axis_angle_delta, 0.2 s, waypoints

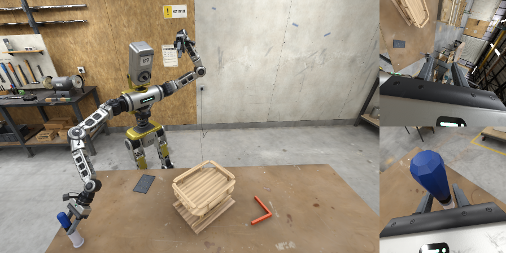R 430 -701 138, 13 -78 -61, -99 -17 0, 48. L 248 203 764, 58 -69 -43, 28 -33 90, 44. Base. Camera 1189 -606 944, -63 59 -51, 70 72 -4

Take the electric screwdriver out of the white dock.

right position: 0.0 0.0 0.0; rotation: 0.84 0.54 0.05 0.1; gripper: 2.2
base: 0.0 0.0 0.0
